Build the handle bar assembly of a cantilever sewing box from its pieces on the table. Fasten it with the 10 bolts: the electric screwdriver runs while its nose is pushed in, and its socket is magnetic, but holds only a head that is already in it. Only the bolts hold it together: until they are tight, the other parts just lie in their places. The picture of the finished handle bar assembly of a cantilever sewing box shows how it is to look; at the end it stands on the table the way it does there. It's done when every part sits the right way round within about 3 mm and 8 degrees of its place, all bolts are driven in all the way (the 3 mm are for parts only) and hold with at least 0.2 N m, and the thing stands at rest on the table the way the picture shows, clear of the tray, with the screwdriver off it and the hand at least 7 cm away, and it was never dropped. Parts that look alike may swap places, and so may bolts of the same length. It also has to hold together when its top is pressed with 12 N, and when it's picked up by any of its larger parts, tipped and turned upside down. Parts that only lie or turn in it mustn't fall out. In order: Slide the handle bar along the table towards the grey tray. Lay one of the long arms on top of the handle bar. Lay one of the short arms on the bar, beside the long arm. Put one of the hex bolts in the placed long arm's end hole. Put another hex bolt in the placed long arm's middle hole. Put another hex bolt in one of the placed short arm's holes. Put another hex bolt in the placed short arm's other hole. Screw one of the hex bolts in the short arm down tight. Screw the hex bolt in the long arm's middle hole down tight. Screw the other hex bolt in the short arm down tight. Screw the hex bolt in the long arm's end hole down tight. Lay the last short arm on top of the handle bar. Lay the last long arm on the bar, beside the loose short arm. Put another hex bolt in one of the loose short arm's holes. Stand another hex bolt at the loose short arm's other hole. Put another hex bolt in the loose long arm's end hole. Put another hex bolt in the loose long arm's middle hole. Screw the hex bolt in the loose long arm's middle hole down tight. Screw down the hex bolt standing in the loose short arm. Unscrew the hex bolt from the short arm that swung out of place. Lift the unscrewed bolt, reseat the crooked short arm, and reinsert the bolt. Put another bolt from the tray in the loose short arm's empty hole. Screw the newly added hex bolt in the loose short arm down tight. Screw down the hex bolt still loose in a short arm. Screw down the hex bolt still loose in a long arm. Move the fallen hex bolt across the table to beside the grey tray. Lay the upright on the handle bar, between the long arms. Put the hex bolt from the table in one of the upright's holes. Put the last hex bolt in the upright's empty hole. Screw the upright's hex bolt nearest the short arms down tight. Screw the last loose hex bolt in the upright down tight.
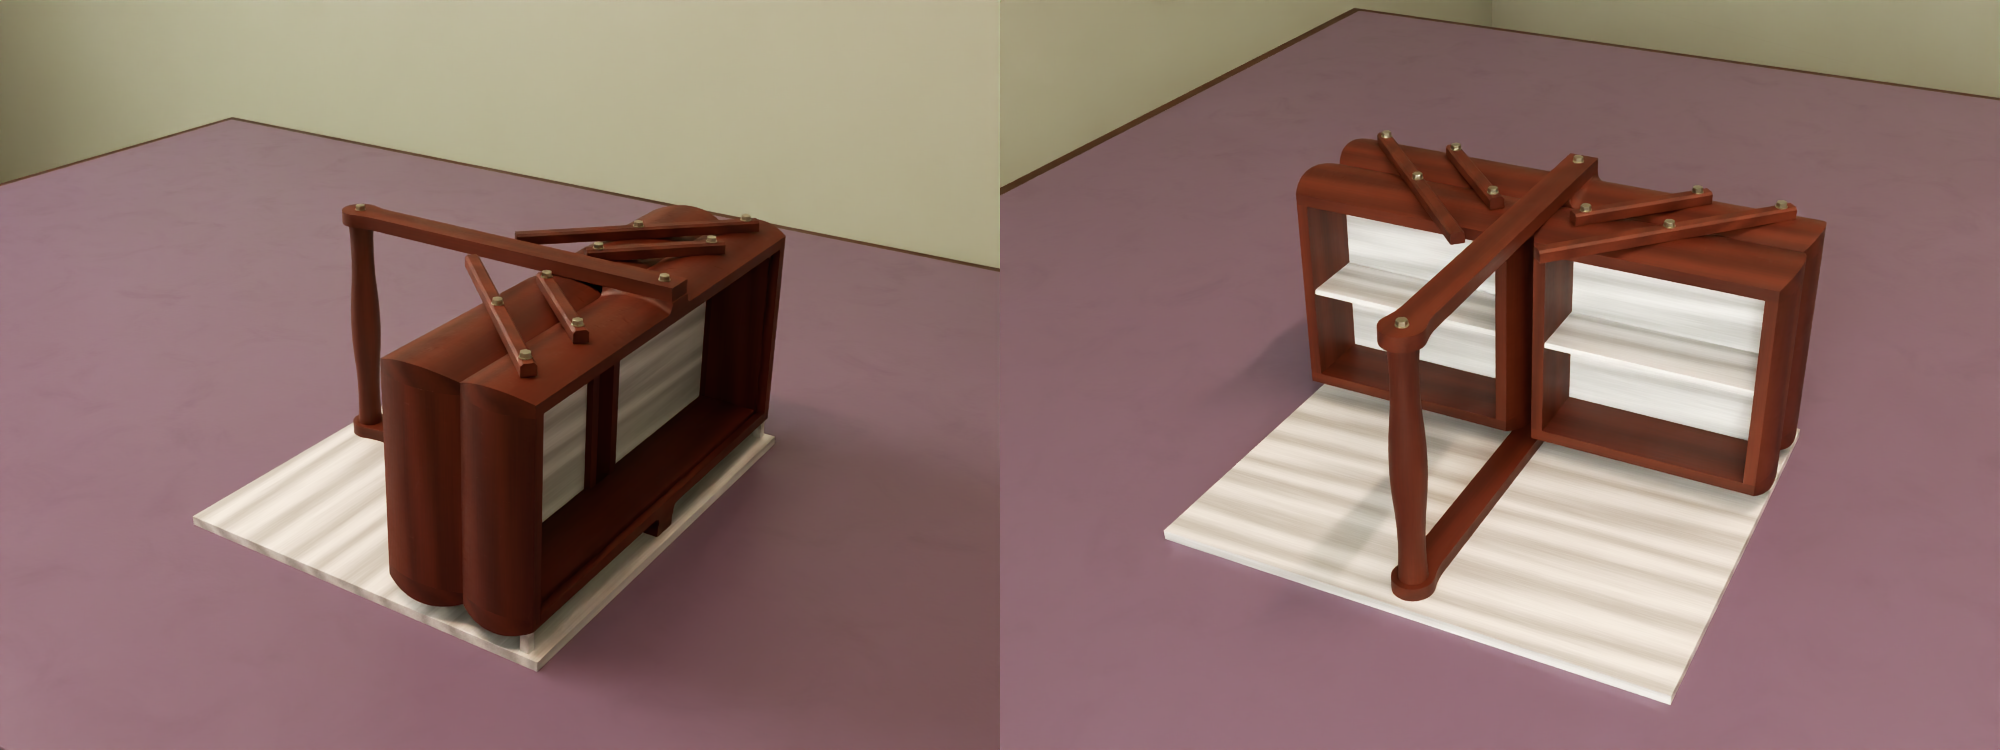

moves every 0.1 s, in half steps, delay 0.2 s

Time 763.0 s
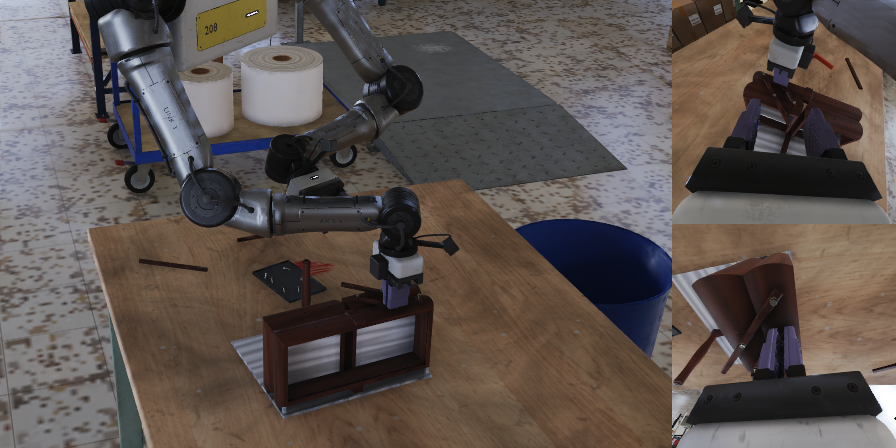C527 R536749654501600496538496408006e454698661 L510722686562538431426499433054e537692778

R498500499500384500500
R500498500500380500500
R502498501500380500500e506474457
R502500501500382500500
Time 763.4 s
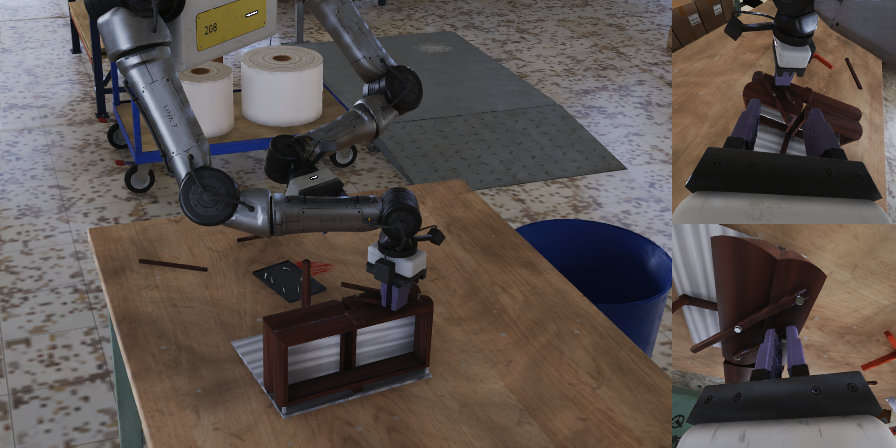C527 R537749654504600498592496460010e454694653 L510722686562538431426499433054e537692778

R501498498500382500500
R500498500502380501500
R500500500502380501500
R500500500500382500500e509470468
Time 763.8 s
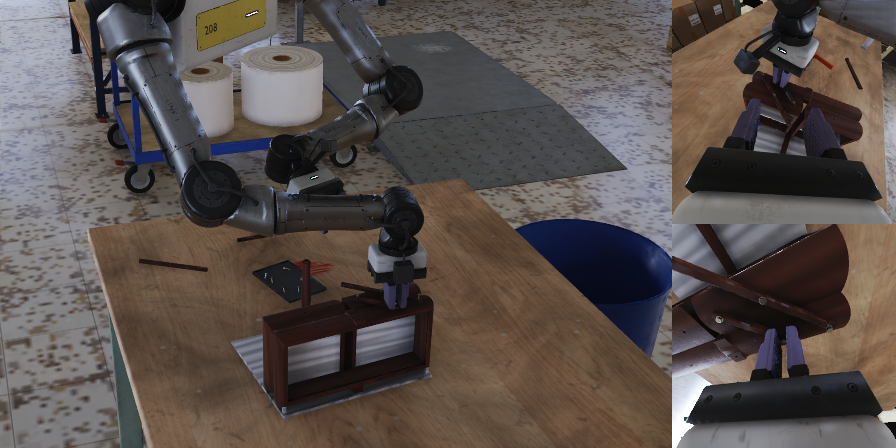C527 R538749656504600501588496547010e455689646 L510722686562538431426499433054e537692778

R500500500500382500500
R500500500502382501500
R500500500502382501500
R500500500500382500500
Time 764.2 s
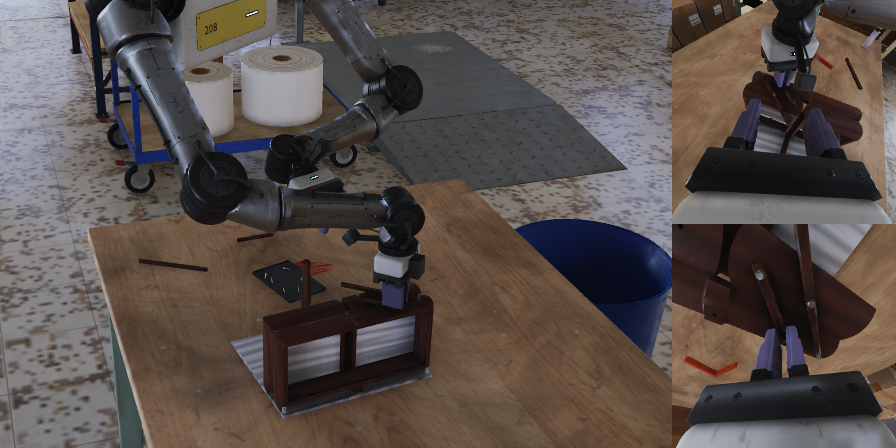C527 R537749658501600504508496600010e458683640 L510722686562538431426499433054e537692778

R500500500500382500500
R500500500500382500500
R501500498500380500500e514472481
R500498500502380501500
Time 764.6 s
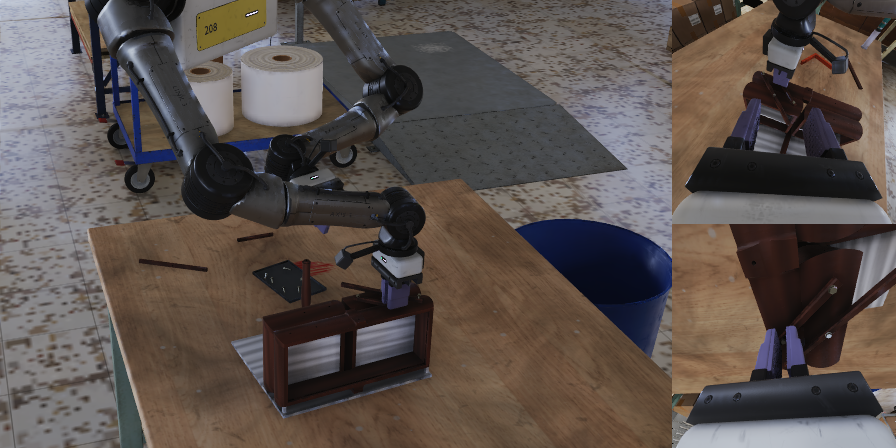C527 R535749658498600503427496569010e460678636 L510722686562538431426499433054e537692778

R500498500502382501500
R502500501500382500500
R500500500500382500500
R500500500500382500500
